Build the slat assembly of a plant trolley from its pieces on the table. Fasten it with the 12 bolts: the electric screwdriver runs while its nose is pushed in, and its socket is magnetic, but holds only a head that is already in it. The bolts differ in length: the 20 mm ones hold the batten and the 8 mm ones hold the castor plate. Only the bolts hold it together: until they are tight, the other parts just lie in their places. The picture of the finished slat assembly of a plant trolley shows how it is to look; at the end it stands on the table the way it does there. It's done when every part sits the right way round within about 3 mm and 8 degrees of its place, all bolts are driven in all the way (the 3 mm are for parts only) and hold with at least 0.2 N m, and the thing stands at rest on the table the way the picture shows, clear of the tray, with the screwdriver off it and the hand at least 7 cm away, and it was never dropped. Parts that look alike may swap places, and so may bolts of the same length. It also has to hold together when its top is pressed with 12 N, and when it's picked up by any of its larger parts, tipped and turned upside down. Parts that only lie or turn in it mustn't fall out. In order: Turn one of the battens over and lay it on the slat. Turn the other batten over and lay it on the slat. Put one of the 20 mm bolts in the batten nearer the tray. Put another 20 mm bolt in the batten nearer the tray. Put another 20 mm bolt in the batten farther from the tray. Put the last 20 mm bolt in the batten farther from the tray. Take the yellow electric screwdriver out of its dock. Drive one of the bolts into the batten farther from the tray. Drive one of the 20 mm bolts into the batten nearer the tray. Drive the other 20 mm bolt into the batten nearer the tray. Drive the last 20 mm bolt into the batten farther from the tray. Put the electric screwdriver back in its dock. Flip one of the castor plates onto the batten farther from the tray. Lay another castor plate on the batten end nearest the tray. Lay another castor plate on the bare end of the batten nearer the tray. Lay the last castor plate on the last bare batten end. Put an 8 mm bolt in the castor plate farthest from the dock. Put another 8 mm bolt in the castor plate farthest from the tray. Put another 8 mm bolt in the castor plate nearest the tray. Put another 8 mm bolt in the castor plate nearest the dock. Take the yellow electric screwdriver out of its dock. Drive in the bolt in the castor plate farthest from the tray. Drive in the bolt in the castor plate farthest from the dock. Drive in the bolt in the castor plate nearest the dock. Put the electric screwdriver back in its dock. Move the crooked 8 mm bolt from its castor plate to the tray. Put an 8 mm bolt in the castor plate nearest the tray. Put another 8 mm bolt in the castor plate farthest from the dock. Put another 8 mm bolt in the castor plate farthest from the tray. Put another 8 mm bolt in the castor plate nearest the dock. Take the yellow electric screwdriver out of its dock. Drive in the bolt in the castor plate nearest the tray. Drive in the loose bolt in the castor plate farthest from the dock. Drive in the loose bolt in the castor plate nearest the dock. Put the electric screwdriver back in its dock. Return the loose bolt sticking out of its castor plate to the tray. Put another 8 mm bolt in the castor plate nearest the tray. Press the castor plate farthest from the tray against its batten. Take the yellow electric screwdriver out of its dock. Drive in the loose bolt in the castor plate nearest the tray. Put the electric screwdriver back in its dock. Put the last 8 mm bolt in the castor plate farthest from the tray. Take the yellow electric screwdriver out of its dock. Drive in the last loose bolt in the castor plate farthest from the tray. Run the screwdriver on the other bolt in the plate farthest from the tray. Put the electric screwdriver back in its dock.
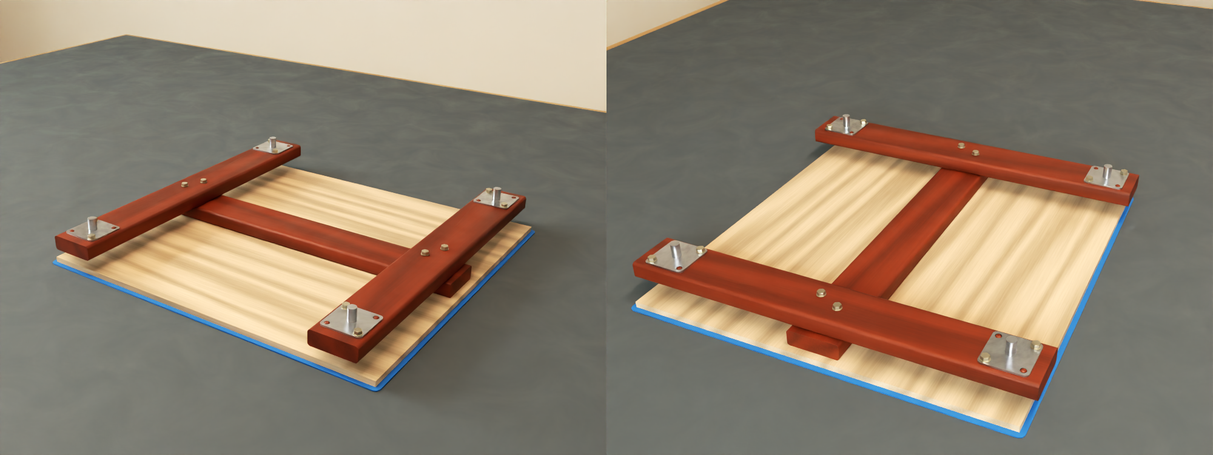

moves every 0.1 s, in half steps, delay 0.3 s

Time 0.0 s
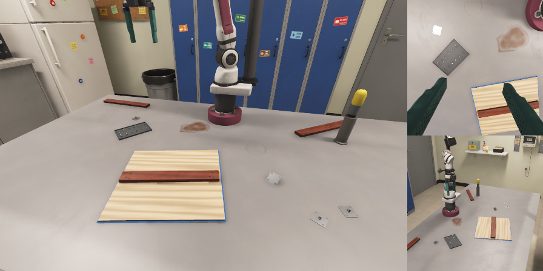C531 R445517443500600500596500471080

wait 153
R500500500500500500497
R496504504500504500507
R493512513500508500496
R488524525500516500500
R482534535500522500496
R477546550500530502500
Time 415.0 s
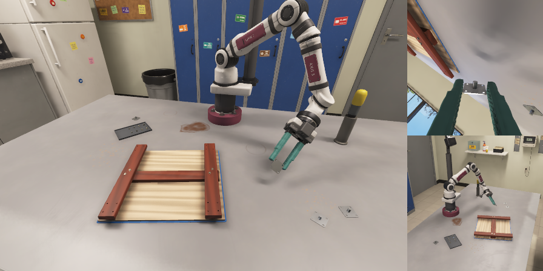C531 R552592359436555446574562476033

R498492498537462548500
R498494496537462548500
R500498498535464548500
R500500498535462548500
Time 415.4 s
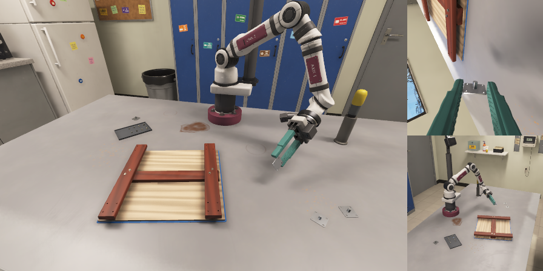C531 R552589359434548442553584510033

R500504498537462550500
R500506496537462550500
R500510496537462548500
R500512498535462548500
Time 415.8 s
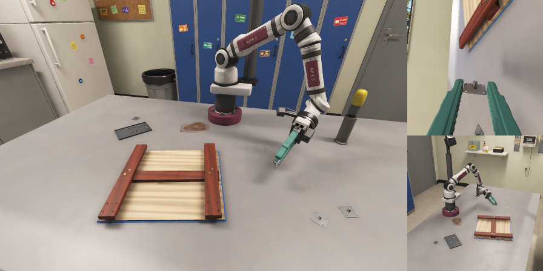C531 R552589359435541436508587548033

R500516498535462548500
R500520498537464548500
R498522500537464548500
R500522500537462546500
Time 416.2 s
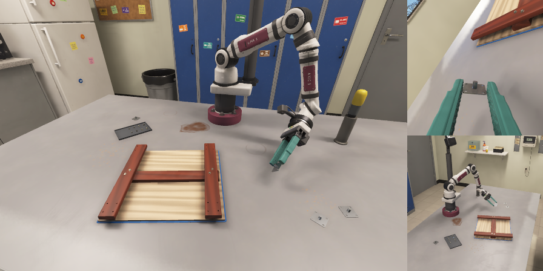C531 R552592358440538430468570564033

R502526500535464544500
R502530500533468540500
R500532502526474534500
R500528502520480527500
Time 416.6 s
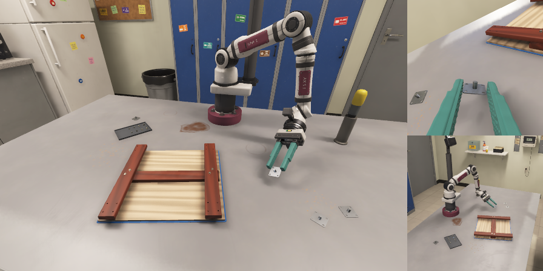C531 R552597358448539424428528564033

R502524502513486517500
R502520502509492509500
R502516502
R500512500502498500500
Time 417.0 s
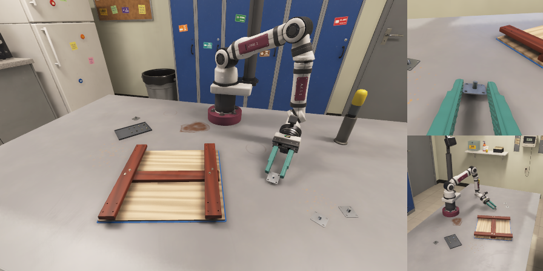C531 R552603359452541423416503554033

R500508500
R500506500
hold
hold
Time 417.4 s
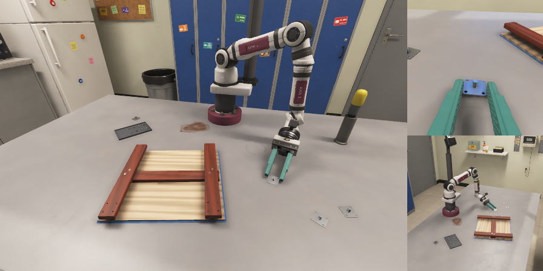C531 R552606359453542422415500552033

hold
hold
hold
R500500500500500500513
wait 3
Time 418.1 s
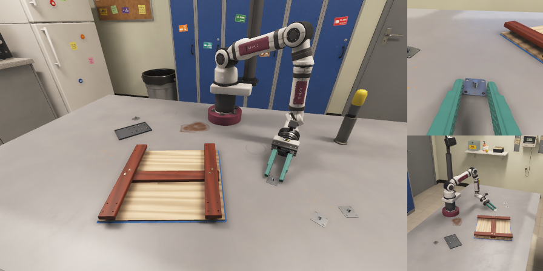C531 R552606359453541422415500552033

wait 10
R500500500500500500507
R502496502502502500500
R502490504504502500516
R505488510506504498500
R507488516510508493500
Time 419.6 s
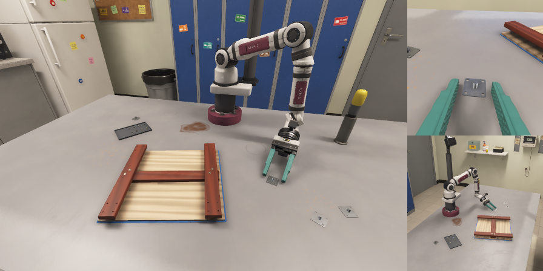C531 R552606359452542423415500553051

R511488517511510491500
R513488515511508491500
R511492513512506493500
R509496509508504493500
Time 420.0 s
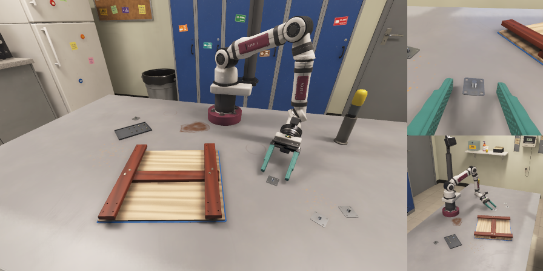C531 R554604361451547427417500556062

R504498504504504496500
hold
R498500500502500500500
hold
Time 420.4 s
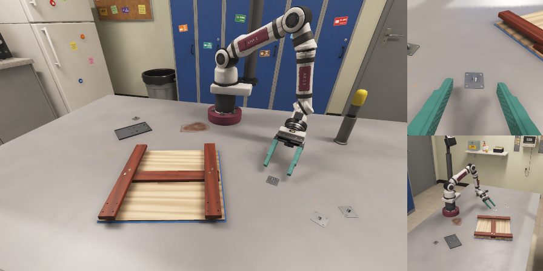C531 R556602364451554432419501559062

hold
hold
hold
hold
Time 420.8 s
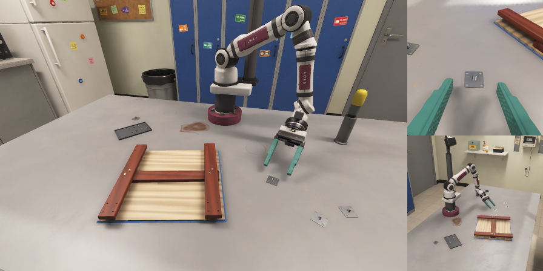C531 R556602364450555433420500560062

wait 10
R500500500502500500484
R496500496506500496500
R493500492514498493468
R489500489521498489500
R487500487529496484485
R485500485533494482500
R489502483531494480500
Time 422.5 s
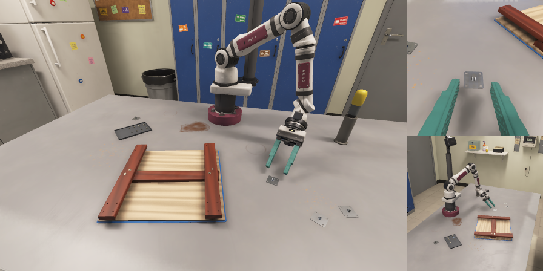C531 R555602363453562437419499559031

R493504482525494480500
R497506484517494483500
R499508488509496489500
R499512492504498494500
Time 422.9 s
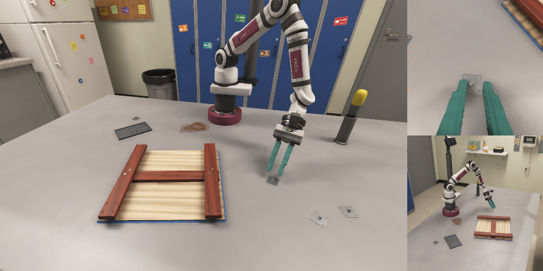C531 R552603360463578450417497556022

R500516498
R502514500
R502510500
R500506500502500500478
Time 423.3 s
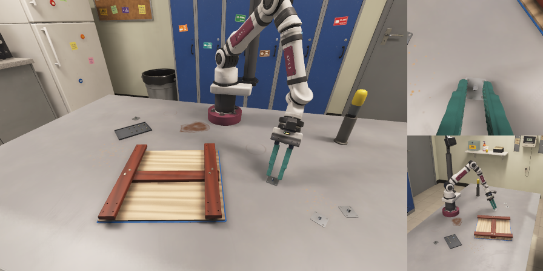C531 R552605357472585456416500554022

hold
R498500500500500500500
hold
hold
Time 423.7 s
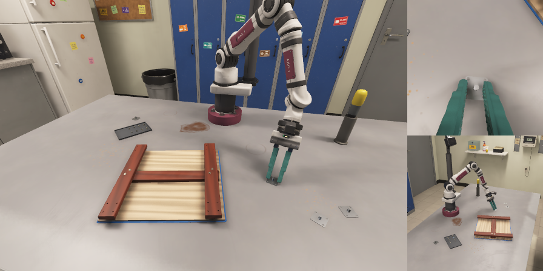C531 R552607357473586456416500554012

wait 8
R500498500
R502492500
R502484500
R498476500500504500500
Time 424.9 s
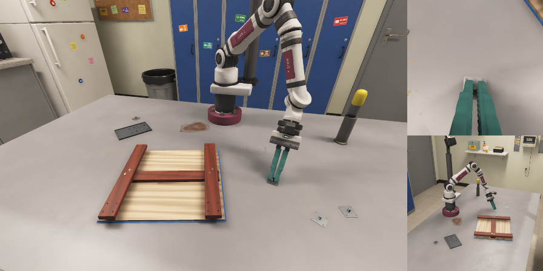C531 R552607357473585456415500553006

R492468501500508502500
R484462501498518502500
R476462504498528500500
R467470510500540500500
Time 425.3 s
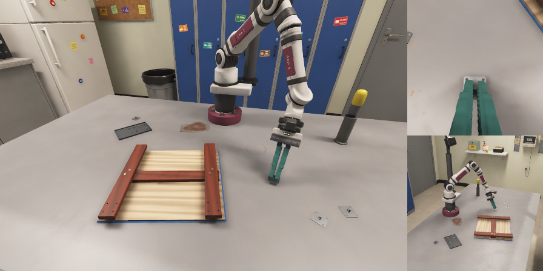C531 R552603357472585456416500555006

R461480515500550500500
R457486519500558500500
R453490523502562502500
R454490525502562502500
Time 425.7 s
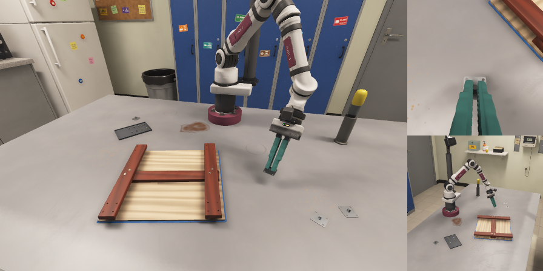C531 R546596359462585463432501573006

R456488527500562500500
R458490525500562500500
R458490525502564502500
R458492527502564502500
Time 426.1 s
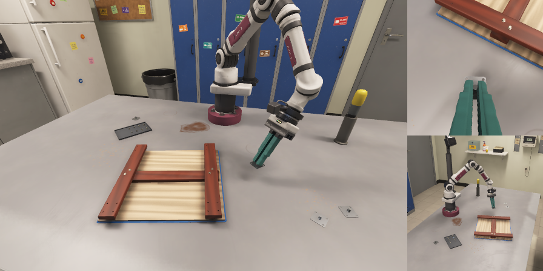C531 R536593364450585484470501595006

R460492527500562500500
R460492525500562500500
R460494525500562502500
R460496525500562502500
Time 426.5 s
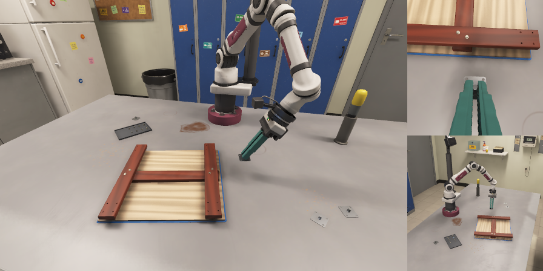C531 R527591369449585509517500599006

R464498525500562500500
R466496524502562500500
R465496522502562500500
R465498520500562500500
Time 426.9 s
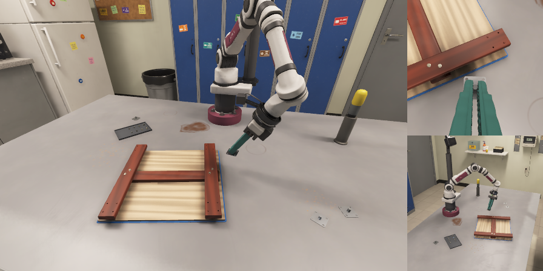C531 R519590375458586530559501580006

R465500518500560502500
R465502518502558502500
R467506516502554500500
R475512514500546500500
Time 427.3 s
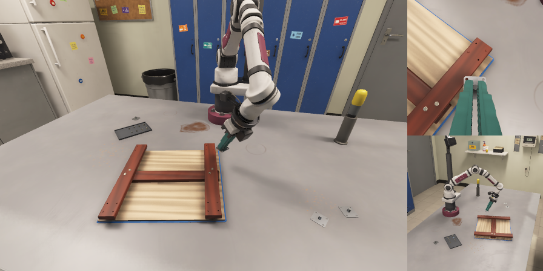C531 R512589379474586545587500550006

R481518509500536500500
R484520505500524500500
R490520503500514500500
R496516500
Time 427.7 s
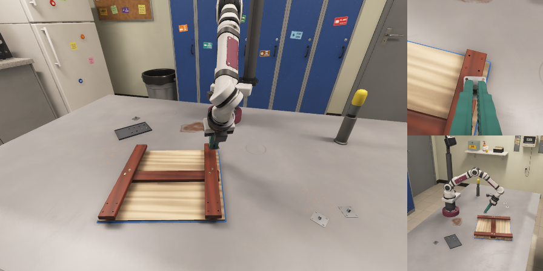C531 R505591383495585552600500509006

R500512500498502502500
R500508500
R500504500500500500500
hold
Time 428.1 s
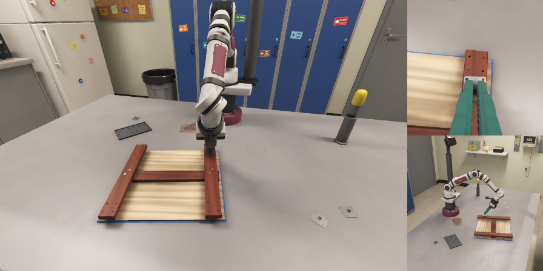C531 R504595383500585553600500500006

hold
hold
hold
hold
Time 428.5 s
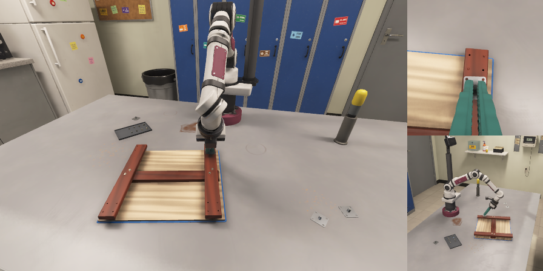C531 R504596383500585552600500499006

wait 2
R500500502
R502500506
R501502512500502500500
R499504518500504500500
R500502526500504500500
R498500532500504500500
R496502534502506500500
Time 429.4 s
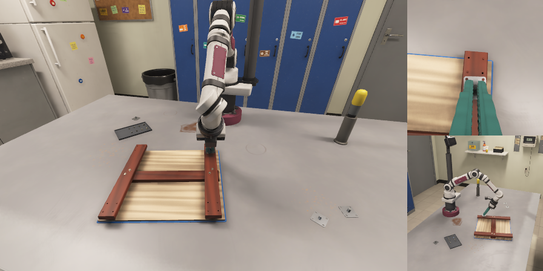C531 R504596386501585552600500498006

R498504530
R502504524500504500500
R501504514500502500500
R500506506
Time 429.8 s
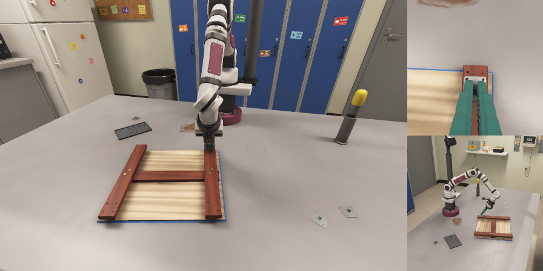C531 R503597392503585552600500495006

R500506502
R500504500
R500504498
hold
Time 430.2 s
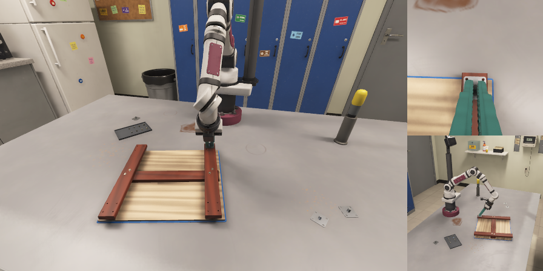C531 R504598395503585552600500494006

R500502500
R500504500
hold
hold
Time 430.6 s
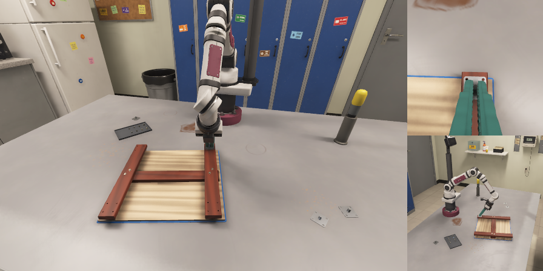C531 R504599394503585552600500494006

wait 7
R500502500500500500515
R500502500500500500508
hold
hold
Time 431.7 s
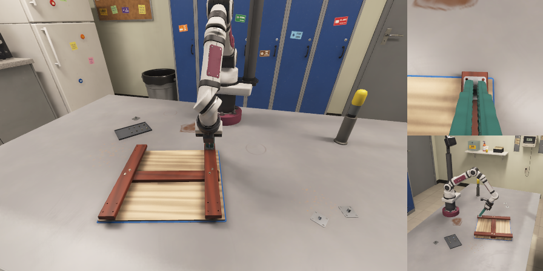C531 R504599394503585552600500494006

R500498502500500500534
R500492502
R500482502
R498476500
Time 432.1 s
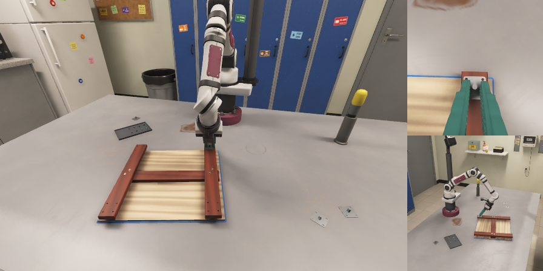C531 R504599394503585553600500494014

R500476500
R502480500
R502488502
hold
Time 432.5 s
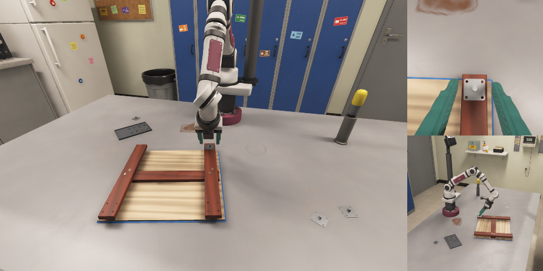C531 R504594395503585552600500494048

R500498498
hold
R500500500
hold
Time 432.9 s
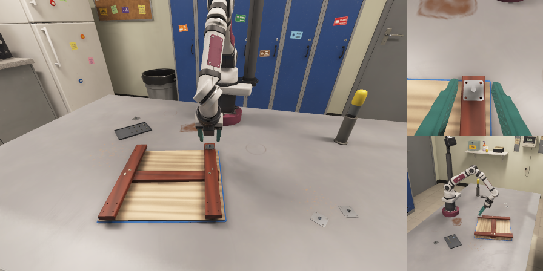C531 R504593395503585552600500494048

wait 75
R500500500500500500505
R498496500
R496492500500502500500
R490488505500508502500
R483486511498516506503
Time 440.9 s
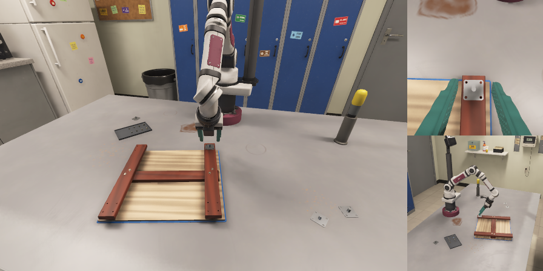C531 R504593395503585553600500494048

R469486518499528510500
R455488523501536512504
R446492530501546514500
R440496536501554518500
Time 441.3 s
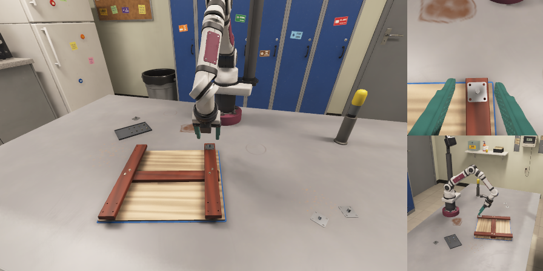C531 R501590396505586551599503485056

R437498540501556520500
R437500544501558520500
R435502547502558522500
R431502545502558522505
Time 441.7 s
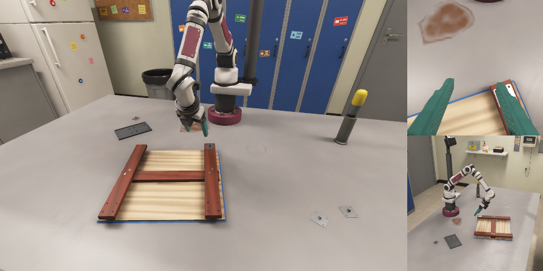C531 R489588403514587548586514451060

R429502545502558522500
R427504547501558520500
R427506547501558520500
R429508547502558522500
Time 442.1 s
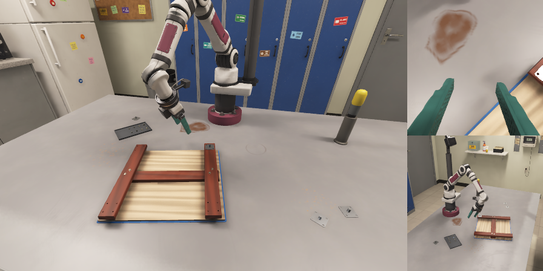C531 R477589412520589542559523423060

R431508549502558522500
R431508553500558522500
R430510555500558522503
R428510555502560522500
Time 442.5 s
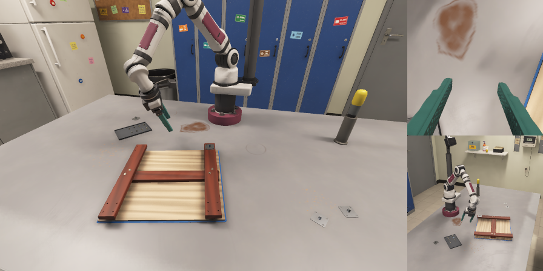C531 R460590423524592532511530405065

R430510555502560522497
R434510557502558522500
R436510559502558522500
R434510561502558522500
